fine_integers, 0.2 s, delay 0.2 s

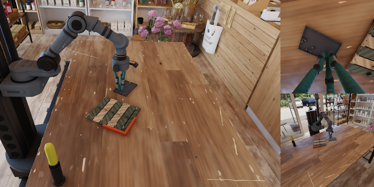R 614 2 34, 0 0 -100, 60 -80 0, 15. Base. Camera 624 -1090 802, 9 80 -60, 100 -6 6
61426,208,3378,29815,9879,75,1539,0,0,0

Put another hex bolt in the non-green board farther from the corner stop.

61442,183,1896,30022,9452,-17,1537,0,-2,-1
